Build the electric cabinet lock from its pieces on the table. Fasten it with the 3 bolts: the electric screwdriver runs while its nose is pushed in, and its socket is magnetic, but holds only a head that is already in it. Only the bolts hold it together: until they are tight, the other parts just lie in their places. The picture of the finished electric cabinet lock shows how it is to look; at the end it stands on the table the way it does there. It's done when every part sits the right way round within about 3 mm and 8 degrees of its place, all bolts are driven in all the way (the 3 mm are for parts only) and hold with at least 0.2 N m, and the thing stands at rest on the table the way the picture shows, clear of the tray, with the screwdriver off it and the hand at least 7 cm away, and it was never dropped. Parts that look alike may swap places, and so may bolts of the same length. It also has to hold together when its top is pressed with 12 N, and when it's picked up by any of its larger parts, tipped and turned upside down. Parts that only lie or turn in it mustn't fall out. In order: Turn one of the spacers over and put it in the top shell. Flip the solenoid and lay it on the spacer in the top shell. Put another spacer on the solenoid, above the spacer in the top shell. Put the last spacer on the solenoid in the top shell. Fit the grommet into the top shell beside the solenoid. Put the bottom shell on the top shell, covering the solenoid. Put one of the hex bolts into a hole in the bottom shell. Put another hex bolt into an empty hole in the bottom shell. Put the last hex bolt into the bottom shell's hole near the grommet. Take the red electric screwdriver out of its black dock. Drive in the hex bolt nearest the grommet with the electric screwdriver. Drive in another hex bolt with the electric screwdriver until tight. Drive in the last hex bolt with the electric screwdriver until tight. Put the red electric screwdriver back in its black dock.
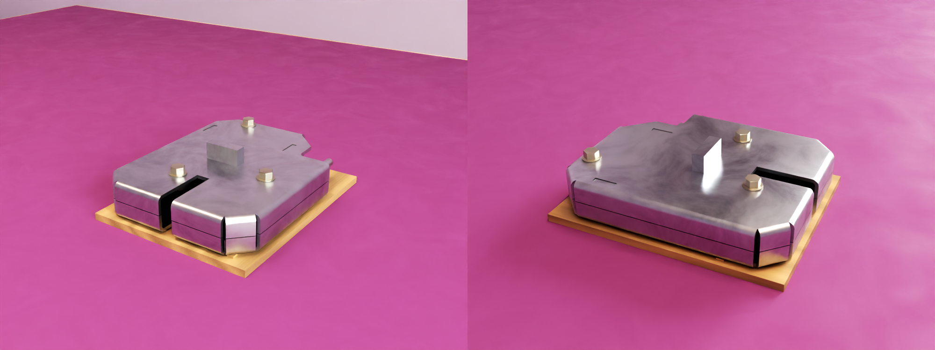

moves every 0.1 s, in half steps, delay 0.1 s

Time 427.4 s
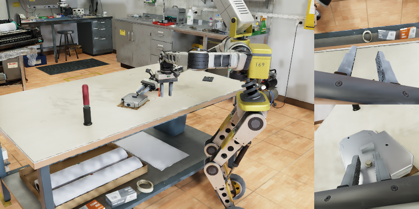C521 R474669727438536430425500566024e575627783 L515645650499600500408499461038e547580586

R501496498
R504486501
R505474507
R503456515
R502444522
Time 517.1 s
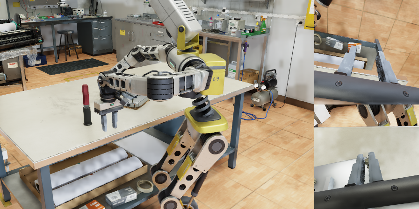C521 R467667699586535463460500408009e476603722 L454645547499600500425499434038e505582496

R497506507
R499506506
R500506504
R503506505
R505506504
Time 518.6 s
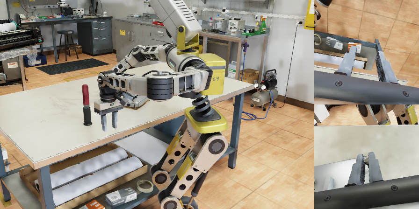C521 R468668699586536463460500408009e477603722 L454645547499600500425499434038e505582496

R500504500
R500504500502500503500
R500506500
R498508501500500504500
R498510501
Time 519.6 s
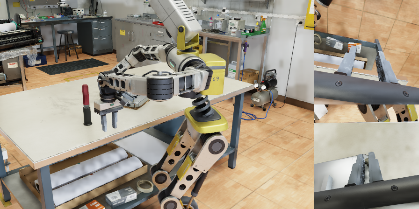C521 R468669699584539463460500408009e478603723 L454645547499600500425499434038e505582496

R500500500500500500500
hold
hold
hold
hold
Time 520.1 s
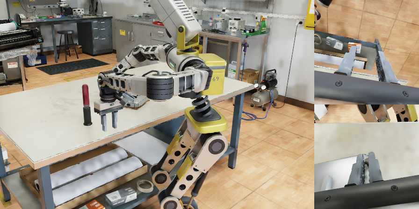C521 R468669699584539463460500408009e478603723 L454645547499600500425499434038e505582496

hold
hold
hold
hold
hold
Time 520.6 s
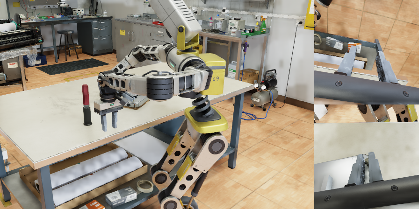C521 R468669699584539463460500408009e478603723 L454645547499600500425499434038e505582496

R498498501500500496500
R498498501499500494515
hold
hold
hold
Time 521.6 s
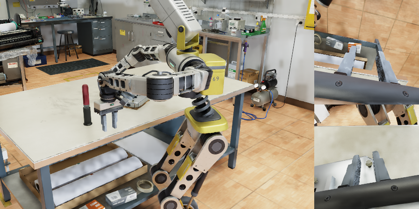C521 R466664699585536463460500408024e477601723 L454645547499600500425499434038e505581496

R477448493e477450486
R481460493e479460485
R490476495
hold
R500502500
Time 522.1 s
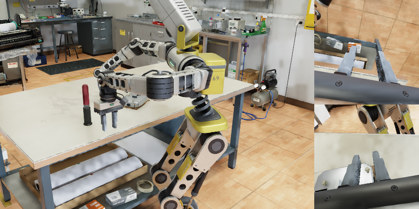C521 R462654698585536463460501408024e473592720 L454645547499600500425499434038e505581496

hold
hold
hold
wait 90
R500500500500500500534
R490490488507506507500
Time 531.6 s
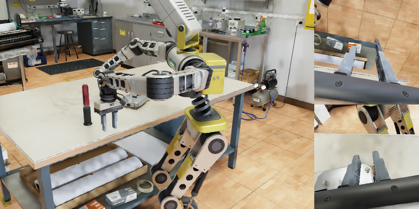C521 R462654698586536463460501408025e473592720 L454645547499600500425499434038e505581496

R475476471519514519500e528480525
R461460453530522529500e541480536
R450452444537530536500
R444446441541532538500
R443446444541532538500
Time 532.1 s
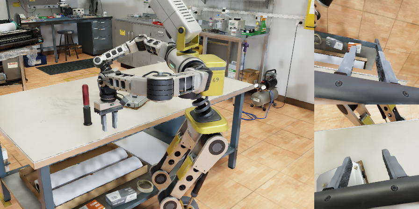C521 R451644686563568462440511421058e482585727 L454645547499600500425499434038e505582496

R445448447541534538500
R446446449539534539500
R446440449539532539500
R445434447541532538500
R443434446541532538500
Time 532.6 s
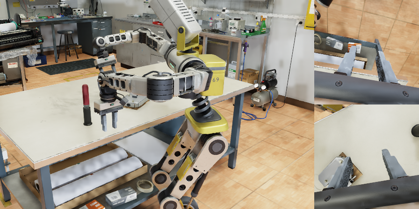C521 R437629673526594478417510445058e483577726 L454645547499600500425499434038e505582496

R443440446541532538500
R451458448529524527500
R459476450513512513500
R464494454503504505500
R468502456
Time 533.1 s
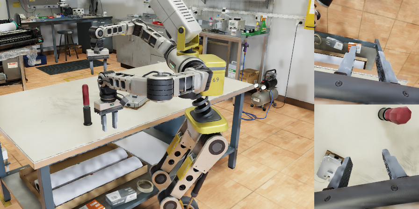C521 R423618657500600501407500464058e472562710 L454645547499600500425499434038e505582496

R467506455
R464508454
R466510453
R466508453
R472504459
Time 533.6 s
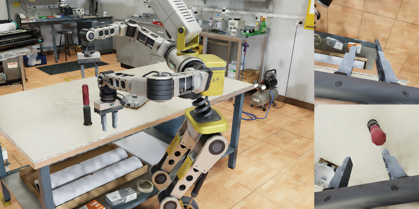C521 R413620645500600500407500464058e463562696 L454645547499600500425499434038e505582496

R477502467
R488502481
R496502493
hold
hold
hold
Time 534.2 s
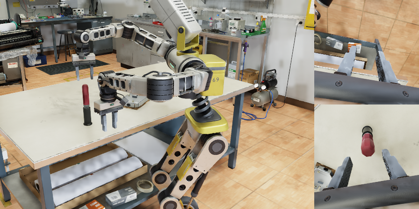C521 R410620640500600500407500464058e461563691 L454645547499600500425499434038e505582496

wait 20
R500508500500502500490
R498524501500508500500
R497540502500512500500
R495554503500514500500
R496558505500512500500
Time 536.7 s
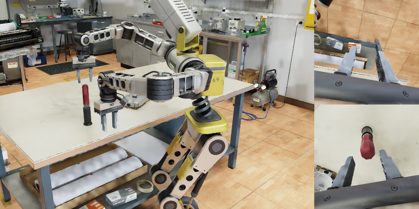C521 R410625640500600500405500469048e460565692 L454645547499600500425499434038e505582496

R499554503
R500548500
R499548498e493514497
R499542498
R501530497
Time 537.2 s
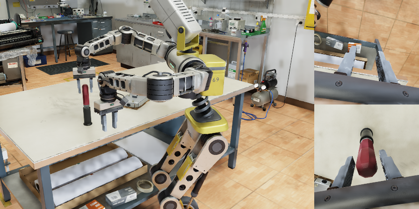C521 R409639641500600500403500474048e458571692 L454645547499600500425499434038e505582496

R502520499
hold
R500502500
R500500500500500500460
R500500500500500500460
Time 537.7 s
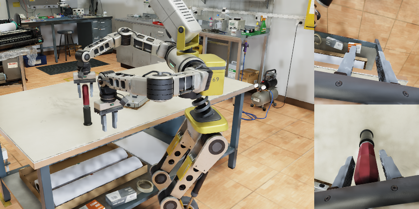C521 R410644640500600500403500474048e458573691 L454645547499600500425499434038e505582496

R500500500500500500460
R501500502500500500490
R501500502500500500490
R500500500500500500490
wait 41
R501496502
R501482502
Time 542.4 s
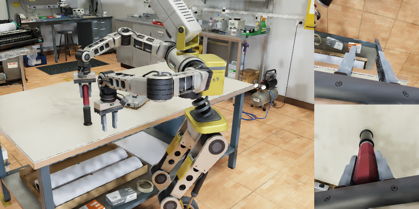C521 R409644640500600500403500474032e458573692 L454645547499600500425499434038e505582496

R500466500
R499450498
R500444496
R497440499
R498440501e508472495
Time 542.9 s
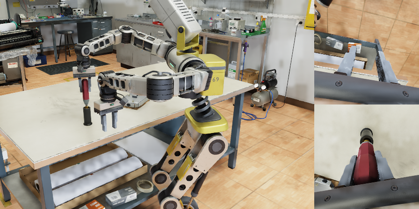C521 R409635640500600500403500474032e459569692 L454645547499600500425499434038e505582496

R500440500
R503442501
R505446504500498500500
R513458513500496500500
R536482534500490500500
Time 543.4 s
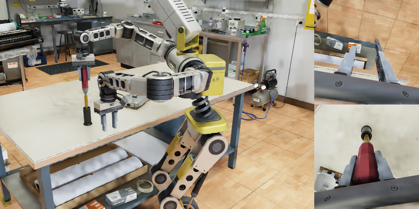C521 R410619641500600500404500473032e462562693 L454645547499600500425499434038e505582496

R556502555500484500500
R564510568500482500500e547504582
R564510571500482500500
R564508568502480499500
R563508567502480499500
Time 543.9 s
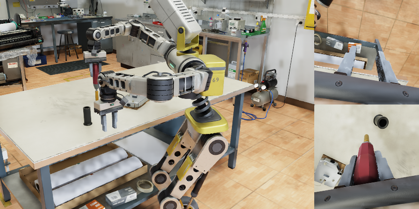C521 R423619655499600500408499461032e471564710 L454645547499600500425500434038e505583496

R565510566501482497500
R568512566501482497500
R566512565500482500500e567538562
R565512566500482500500
R563512567502482499500
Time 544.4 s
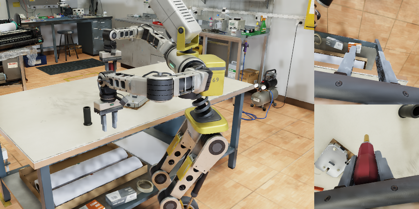C521 R441623673499600500416499445032e488573728 L454645547499600500425500434038e505582496

R564514568501482497500
R563512567501480497500
R557512561500482500500
R541514543500488500500
R525516525502494499500
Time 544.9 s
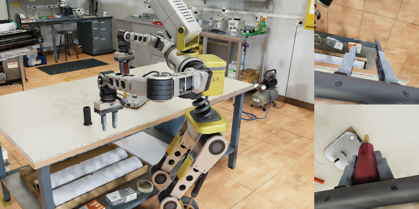C521 R458626691499600500427499431032e508591739 L454645547499600500425500434038e505582496

R511508510
hold
hold
hold
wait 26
R507500507
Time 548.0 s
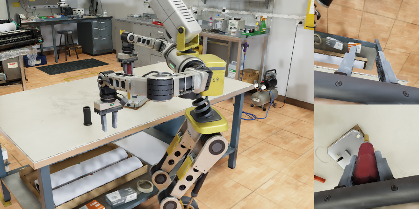C521 R461629694500600501429500430032e512596740 L454645547499600500425499434038e505582496

R518504517497500499500
R527506523496500500500
R530504529
R521504522
R508508509
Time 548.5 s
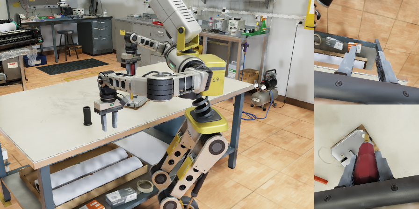C521 R466630699499600499429498430032e519602741 L454645547499600500425499434038e505582496

Re508494502
hold
hold
hold
R500498500
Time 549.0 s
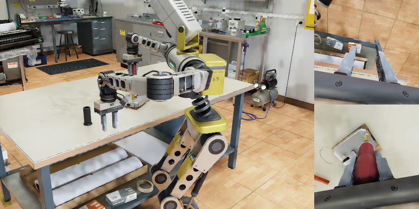C521 R467631700499600499429499430032e521603741 L454645547499600500425499434038e505582496

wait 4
R501500497
R501502497498500501500
R501502497
R502502499
R502502499
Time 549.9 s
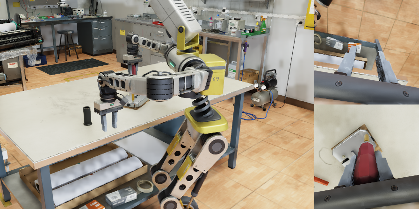C521 R467632700499600498429498430032e522603741 L454645547499600500425499434038e505582496

R500502500
hold
R498504501
hold
hold
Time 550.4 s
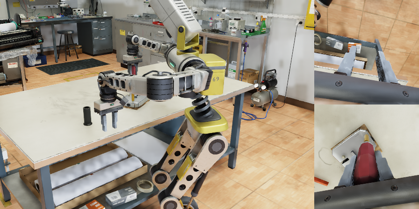C521 R467633700499600498429498430032e522603740 L454645547499600500425499434038e505582496

R500504500
R498504501
R498504501
hold
R500504500500500500500
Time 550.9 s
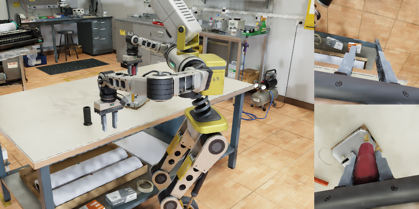C521 R467633700499600498429498430032e522603741 L454645547499600500425499434038e505582496

hold
R500504500
R500506500
hold
R500504500
hold
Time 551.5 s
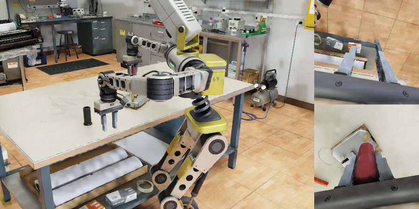C521 R467633700499600499429498430032e522603741 L454645547499600500425499434038e505582496

hold
hold
R502506499
hold
R502506499
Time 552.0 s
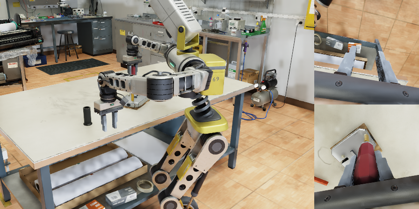C521 R467633700499600499429498430032e522603741 L454645547499600500425499434038e505582496

hold
hold
hold
hold
R500506500
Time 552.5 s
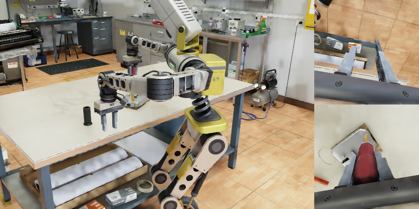C521 R467634700500600499429499430032e522603741 L454645547499600500425499434038e505582496

hold
R501502497
R501504497
hold
hold
